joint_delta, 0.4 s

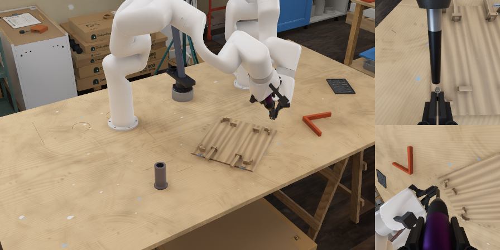R joints 5 25 26 91 26 70 16, 519 31 239, -29 50 -82, -5 -86 -51, 35. L joints 24 -1 0 149 82 20 -112, 452 144 96, 29 -50 -82, -87 -50 0, 2. Camera 1516 -924 983, -71 45 -54, 53 85 0

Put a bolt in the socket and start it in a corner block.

R499500500499501501499466 L501498502493476500529498
